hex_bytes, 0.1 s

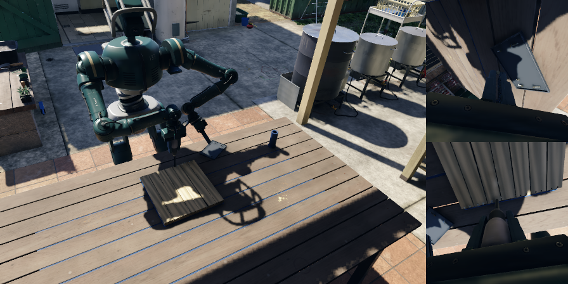R -133 966 1181, 1 100 -1, -87 0 -49, 34. L 38 1025 1334, 58 72 -38, -7 51 86, 6. Base. Camera 1104, 4 61 79, 100 -6 0

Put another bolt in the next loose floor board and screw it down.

800800800800800800C7F8717E17CC7D0863635FFF800800800
